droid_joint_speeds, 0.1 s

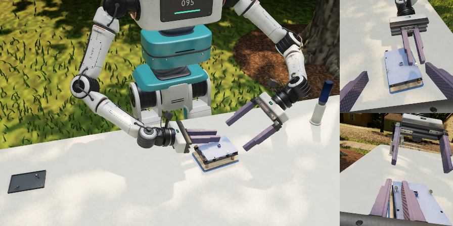R joints 21 34 -50 83 -53 47 -101, 419 7 65, 9 98 -20, 100 -9 2, 22. L joints 44 37 -53 82 -77 67 -72, 480 63 106, -6 -79 -61, -100 8 0, 128. Torso joints 392. Base. Camera 1190 -456 831, -75 28 -60, 35 94 0

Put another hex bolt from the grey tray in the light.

[0.00, 0.00, 0.00, 0.00, 0.00, 0.00, 0.00, 0.82, 0.00, 0.00, 0.00, 0.00, 0.00, 0.00, 0.00, 0.00, 0.000, 0.000, 0.000, 0.00]
